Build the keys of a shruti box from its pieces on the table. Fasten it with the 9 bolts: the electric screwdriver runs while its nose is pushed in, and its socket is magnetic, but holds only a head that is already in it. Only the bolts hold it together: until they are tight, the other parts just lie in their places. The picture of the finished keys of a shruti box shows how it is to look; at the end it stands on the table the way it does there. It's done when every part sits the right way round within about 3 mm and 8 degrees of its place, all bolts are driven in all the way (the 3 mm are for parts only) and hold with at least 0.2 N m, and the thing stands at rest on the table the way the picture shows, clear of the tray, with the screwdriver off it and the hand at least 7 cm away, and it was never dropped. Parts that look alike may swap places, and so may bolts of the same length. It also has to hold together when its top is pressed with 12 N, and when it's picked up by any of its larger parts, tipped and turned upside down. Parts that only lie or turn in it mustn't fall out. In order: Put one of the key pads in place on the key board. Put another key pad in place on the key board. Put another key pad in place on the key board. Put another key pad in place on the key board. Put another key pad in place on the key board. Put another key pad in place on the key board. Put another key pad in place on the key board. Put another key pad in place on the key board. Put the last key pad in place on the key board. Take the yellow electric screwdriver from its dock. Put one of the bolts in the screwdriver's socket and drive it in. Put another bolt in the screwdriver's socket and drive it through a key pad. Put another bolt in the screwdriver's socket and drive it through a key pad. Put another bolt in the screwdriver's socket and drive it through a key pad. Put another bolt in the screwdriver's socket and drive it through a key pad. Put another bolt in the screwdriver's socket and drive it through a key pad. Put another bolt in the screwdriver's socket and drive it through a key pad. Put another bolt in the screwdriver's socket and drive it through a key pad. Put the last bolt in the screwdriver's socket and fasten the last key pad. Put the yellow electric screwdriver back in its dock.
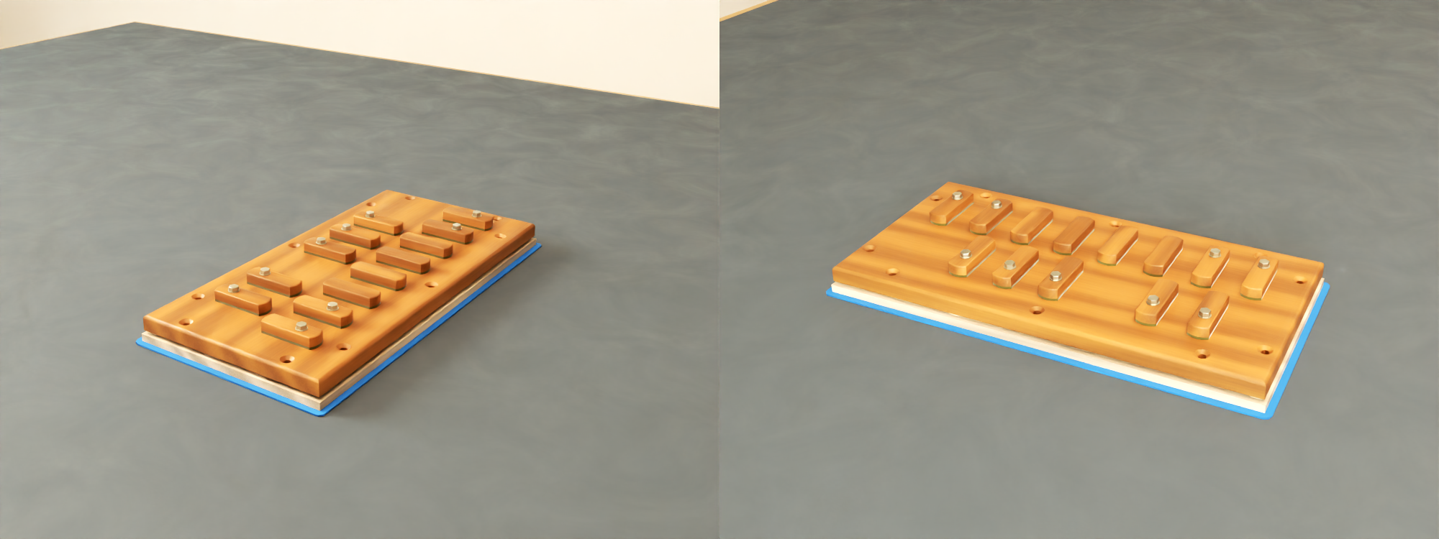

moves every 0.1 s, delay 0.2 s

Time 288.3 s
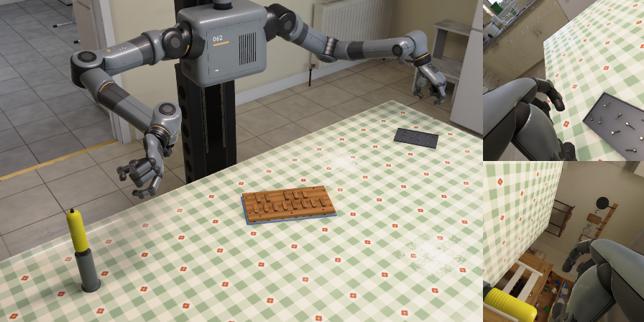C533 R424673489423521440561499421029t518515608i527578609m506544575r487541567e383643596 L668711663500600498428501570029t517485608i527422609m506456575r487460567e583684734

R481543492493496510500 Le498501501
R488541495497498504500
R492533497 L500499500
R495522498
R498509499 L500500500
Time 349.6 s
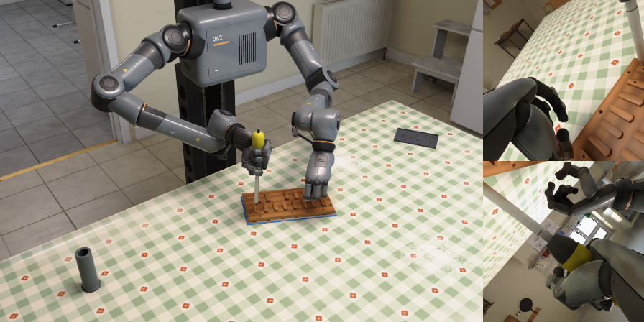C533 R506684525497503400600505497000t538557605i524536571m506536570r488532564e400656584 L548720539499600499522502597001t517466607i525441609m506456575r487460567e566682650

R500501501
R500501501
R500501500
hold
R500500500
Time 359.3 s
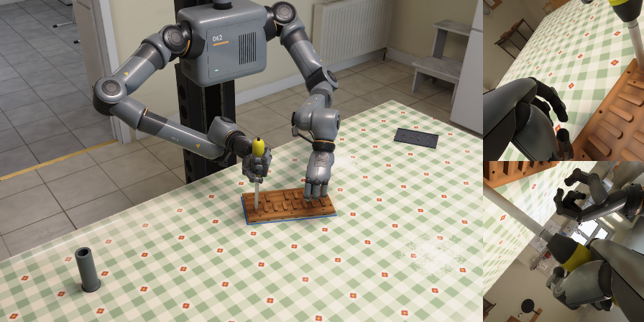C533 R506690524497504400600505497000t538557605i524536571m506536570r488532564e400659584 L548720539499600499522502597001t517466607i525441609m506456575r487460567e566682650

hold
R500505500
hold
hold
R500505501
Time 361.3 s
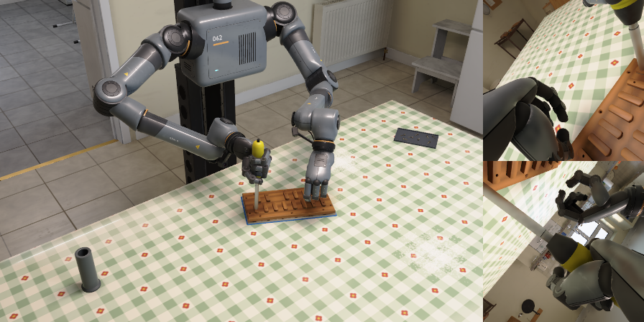C533 R506691524497504400600505497000t538557605i524536571m506536570r488532564e400660585 L548720539499600499522502597001t517466607i525441609m506456575r487460567e566682650

R500505501
Rm500510488
hold
R500505500
hold
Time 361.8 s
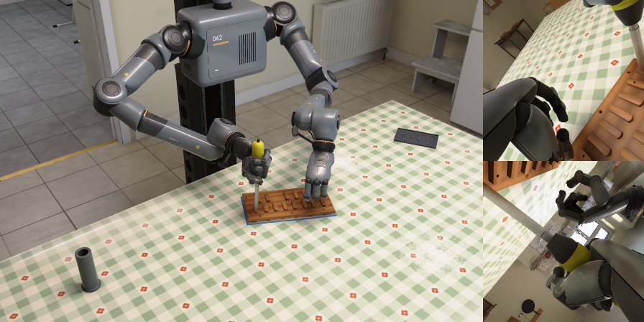C533 R506691524497504400600505497000t538557605i524536571m506536570r488532564e400660585 L548720539499600499522502597001t517466607i525441609m506456575r487460567e566682650

R500505501
Rm500510487
hold
R501505500
hold
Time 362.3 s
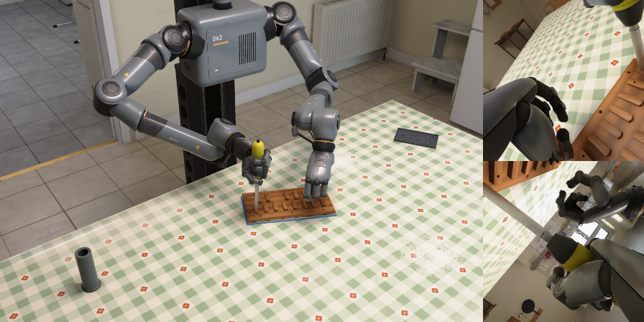C533 R506692524497504400600505497000t538557605i524536571m506536570r488532564e400660585 L548720539499600499522502597001t517466607i525441609m506456575r487460567e566682650

R500505501
R500505501
hold
hold
hold
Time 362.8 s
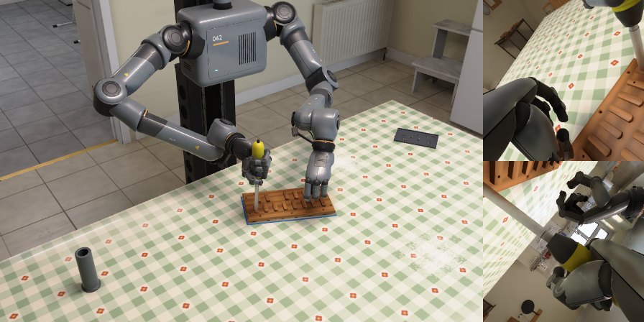C533 R506692524497504400600505497000t538558605i524536571m506536570r488532565e400660585 L548720539499600498522502597001t517466607i525441609m506456575r487460567e566682650

hold
hold
hold
hold
hold
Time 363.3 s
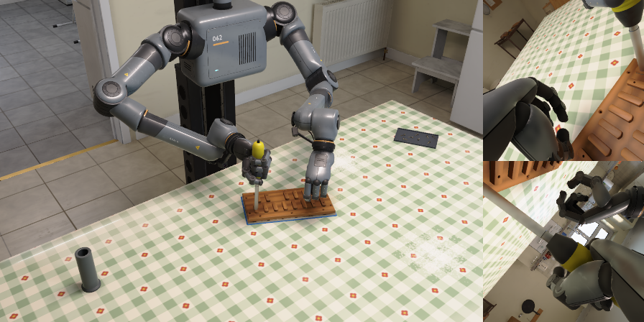C533 R506692524497504400600505497000t538558605i524536571m506536570r488532565e400660585 L548720539499600498522502597001t517466607i525441609m506456575r487460567e566682650

Ri501507485e503617574
hold
R487506496t499504498r499511489
R486506497m500510486
R497506500 L503500501
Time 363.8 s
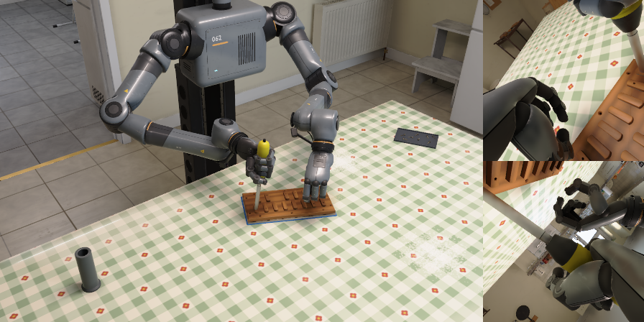C533 R507692524499504400600507499000t538557605i524536571m506536570r488532564e401686600 L548720539499600499523502597001t517466607i525441609m506456575r487460567e566682650

R499506499 L500501498
L498501498
hold
R499505501
hold
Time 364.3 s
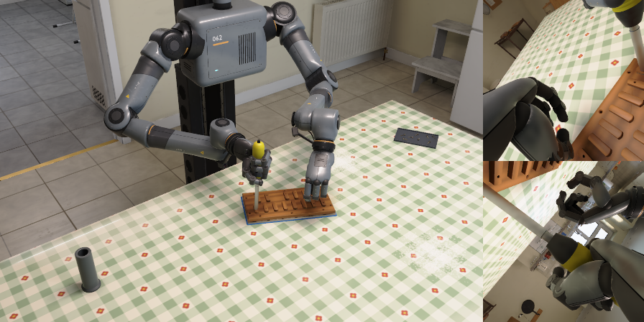C533 R506692524497504400600505497000t538557605i524536571m506536570r488532564e401689602 L548720539499600499522502597001t517466607i525441609m506456575r487460567e566682650

R500505500
Ri501508486
hold
R500505501
hold
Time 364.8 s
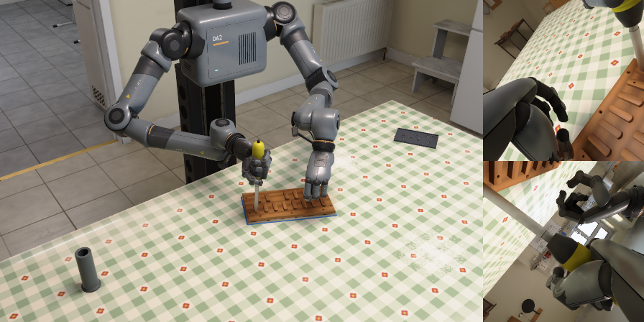C533 R506692524497504400600505497000t538557605i524536571m506536570r488532564e401689603 L548720539499600498522502597001t517466607i525441609m506456575r487460567e566682650

hold
hold
hold
Rr499512490
hold
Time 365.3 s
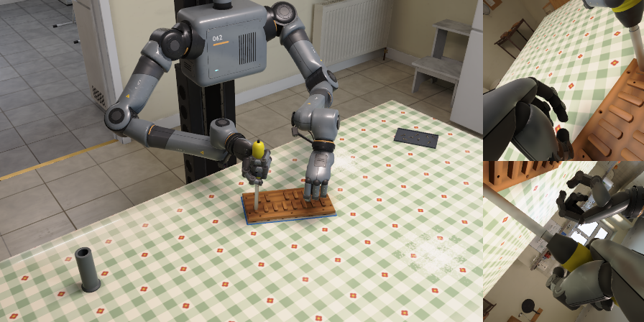C533 R506692524497504400600505497000t538557605i524536571m506536570r488532564e401689603 L548720539499600498522502597001t517466607i525441609m506456575r487460567e566682650

Rm500510487
hold
hold
hold
hold
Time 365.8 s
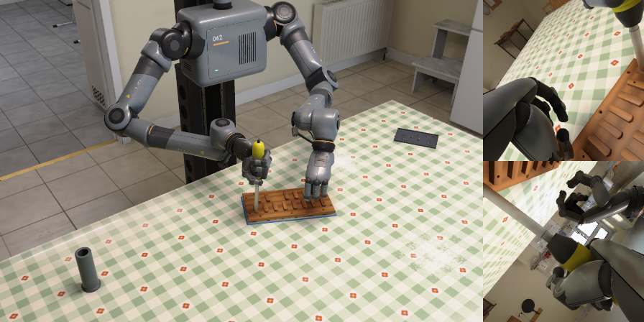C533 R506692524497504400600505497000t538557605i524536571m506536570r488532564e401689603 L548720539499600498522502597001t517466607i525441609m506456575r487460567e566682650

hold
hold
hold
hold
hold
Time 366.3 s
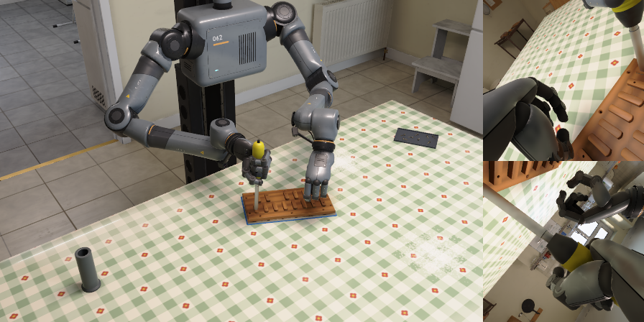C533 R506692524497504400600505497000t538557605i524536571m506536570r488532564e401689603 L548720539499600498522502597001t517466607i525441609m506456575r487460567e566682650

hold
hold
hold
hold
R500503500 L504494504
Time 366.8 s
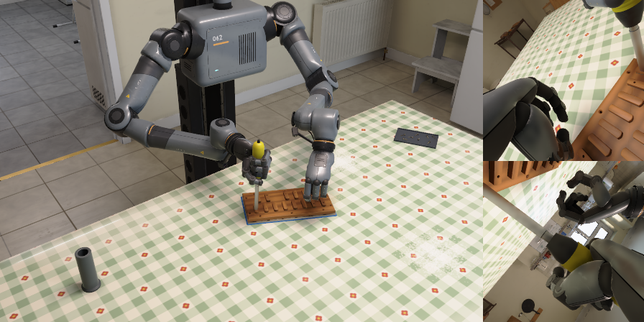C533 R506692524497504400600505497000t538557605i524536571m506536570r488532564e401689603 L548720539499600498522502597001t517466607i525441609m506456575r487460567e566682650

R500499500 L511483510500499500500
R500491501 L521480519500496500500
R500482501 L530484528500493500500
R500471501 L535491534500491500500
R500466501e496482486 L537496536500490500500
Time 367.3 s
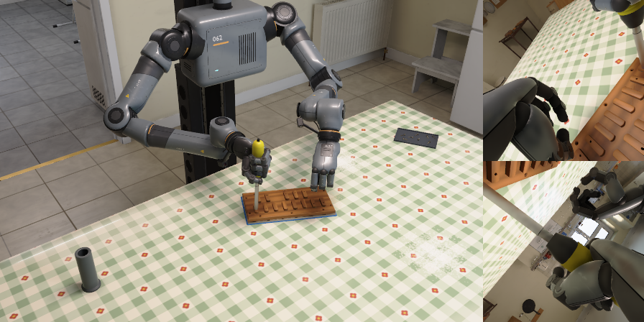C533 R506688524497504400600505497000t538557605i524536571m506536570r488532564e401688601 L557713546499600498517502599001t517466607i525441609m506456575r487460567e573684657

R500464501 L538499536501489500500
R500464501m500510488 L538500535501489501500
R501464501 L539500535501489501500
R504465503 L539501536501490500500
R509468506500499500500 L538500537501490500500
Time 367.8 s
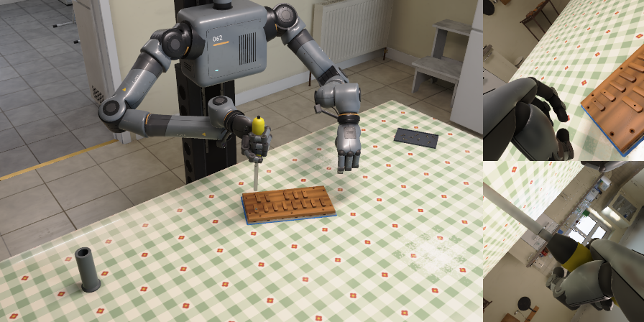C533 R506670524497503400600505497000t538557605i524536571m506536570r488532564e400678594 L577712566499600498497502600001t517466607i525441609m506456575r487460567e582690675

R514471509 L537500537500489500500
R518475511501499500500i501508487 L537500537500489500500
R520480513501498499500 L538502537501489500500
R521485513501498499500 L538502537501490500500
R523489514501498500500m500510487 L537501537501490500500
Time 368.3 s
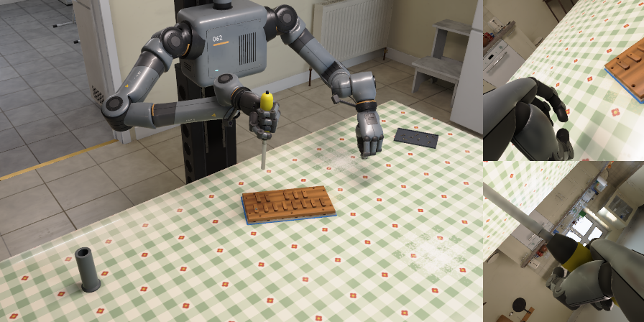C533 R514655529499503400600505499000t538557605i524536571m506536570r488532564e407674587 L597712586499600498477502597001t517466607i525441609m506456575r487460567e586692694

R524491515500498500500e522499490 L537501536501489500500
R523493515500498500500 L537502535500489499500
R523494515501498500500 L538502536500490499500
R524495515501498499500 L538501537501490500500
R524494514501497499500 L538499536501489500500
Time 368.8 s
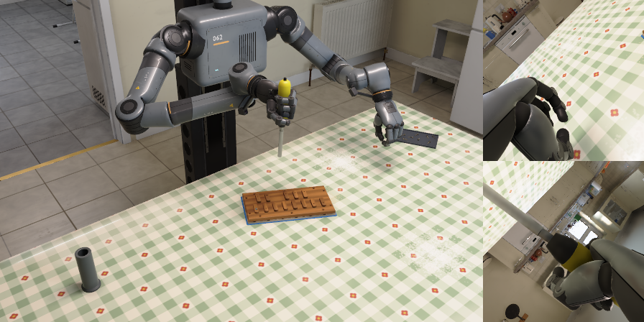C533 R527651537503503400600505503000t538557605i524536571m506536570r488532564e419675582 L617713606500600498459502591001t517466607i525441609m506456575r487460567e586690711

R523494514i501508486 L538498536500489500500
R522494514501498500500 L538498536500489500500
R522494515501498500500 L538499537500489500500
R522494515501497500500 L538500537500490500500t500499500
R521495514 L537501537501490499500
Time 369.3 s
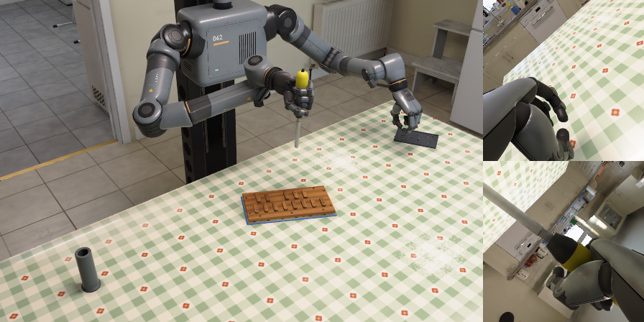C533 R540648544506504400600504507000t538557605i524536571m506536570r488532564e432676580 L638712625500600498441502581001t517466607i525441609m506456575r487460567e585688722

R521495514500498500500 L536505535501490499500
R521495514500498499500r499511489 L535510534500490500500
R522495514501497499500 L530522528500492500500
R523494514501497500500 L521536520500495499500
R524494514 L512541512
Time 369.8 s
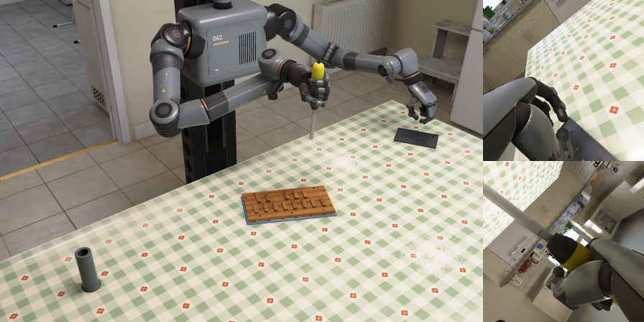C533 R552646551511504401599504511000t538557605i524536571m506536570r488532564e444675580 L657718644500600498428501569000t517465607i525441609m506456575r487460567e584687728

R523495514501498500500 L506536506
R522494514501498500500 L503523503
R522494515501497500500e521493501 L500510501
R521494515
R521494514500498499500
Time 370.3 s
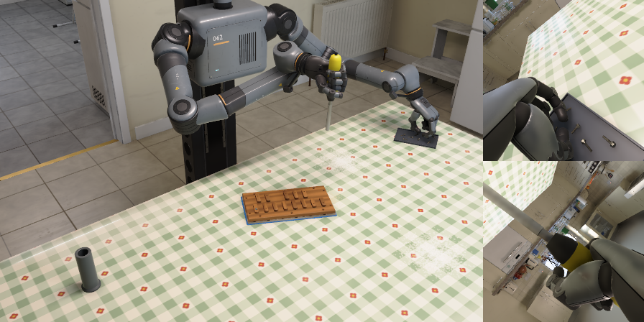C533 R565643559514504401599504515000t538557605i524536571m506536570r488532564e457673580 L661733647501600498427502568000t517465607i525441609m506456575r487460567e581690728

R521494514500498499500
R521494514501497500500
R515495510
hold
hold
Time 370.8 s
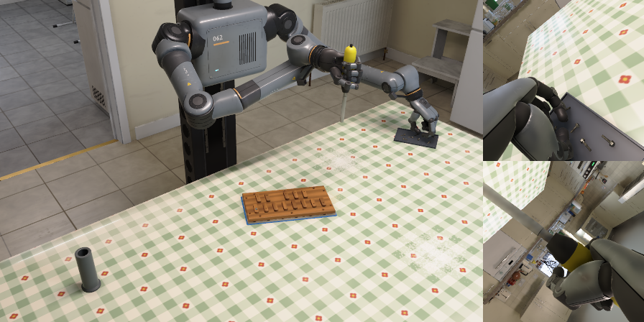C533 R576641566518504402598504518000t538557605i524536571m506536570r488532564e467670583 L661733647501600498427502568000t517465607i525441609m506456575r487460567e581690728

hold
R499499500
hold
Rm500509486
hold
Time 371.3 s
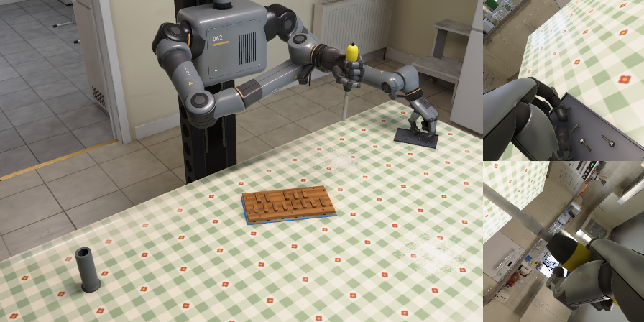C533 R576641566518504402598504518000t538557605i524536571m506536570r488532564e467670583 L660733647501600498427502568000t517465607i525441609m506456575r487460567e581690728

hold
hold
hold
hold
hold
Rm500510487
hold
Ri501507486
hold
hold
hold
hold
hold
hold
hold
hold
hold
hold
Rm500510488
hold
hold
hold
Rr499512490
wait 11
L499501500
L498503499
L498504499
Rm500510487r499511489 L499504499
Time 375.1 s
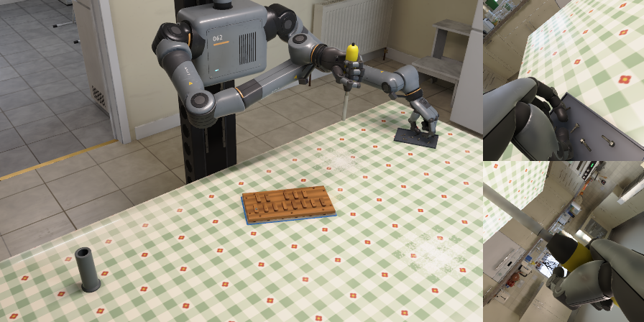C533 R576641566518504402598504518000t538557605i524536571m506536570r488532564e467670583 L660733647501600498427502568000t517465607i525441609m506456575r487460567e581691728

L499505500
L499505500
L499506500
L499506500
L500505500
